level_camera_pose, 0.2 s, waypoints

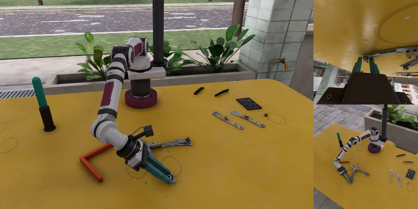R 27 521 495, 71 70 -1, 1 0 100, 22. Camera 548, 0 48 88, 100 0 0
R507630374571570499501500600022

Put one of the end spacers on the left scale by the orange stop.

R507630374571571499501500600022
